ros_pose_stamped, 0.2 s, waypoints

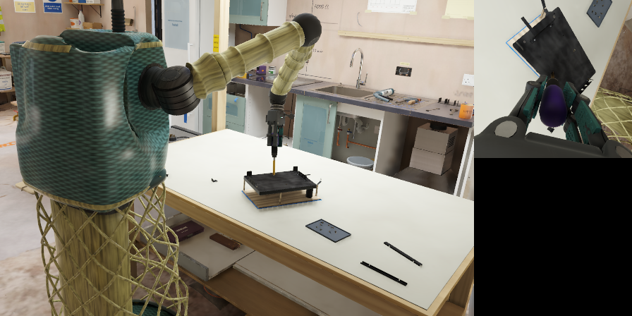R 702 -305 218, -34 -16 -93, -94 15 32, 32. Base. Camera -1014 -1028 800, 83 44 -34, 48 -87 4
pose: {position: {x: 0.7021, y: -0.3046, z: 0.2176}, orientation: {x: 0.650, y: -0.735, z: -0.055, w: 0.184}}
gripper: {position: 0.0324}
base: {forward: 0.0000, left: 0.0000, turn_left: 0.000}

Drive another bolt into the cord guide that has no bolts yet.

pose: {position: {x: 0.7145, y: -0.2977, z: 0.2102}, orientation: {x: 0.622, y: -0.746, z: -0.052, w: 0.232}}
gripper: {position: 0.0004}
